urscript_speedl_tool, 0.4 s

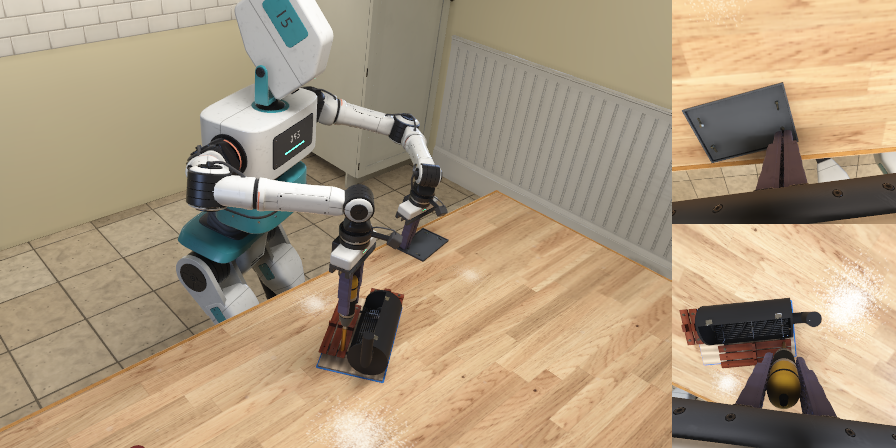R 81 906 1054, -1 100 -1, -47 -1 -88, 36. L 272 1076 1537, -12 99 12, -72 -1 -70, 2. Base. Camera 1094, 3 55 83, 100 -6 0

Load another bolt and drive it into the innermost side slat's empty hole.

speedl(in_tool([-0.001, 0.001, -0.010, 0.00, 0.00, 0.00]), a=5) # right
rq_move(203) # right
speedl(in_tool([0.000, 0.000, 0.000, 0.00, 0.00, 0.00]), a=5) # left
rq_move(255) # left
set_base([0.000, 0.000, 0.000])
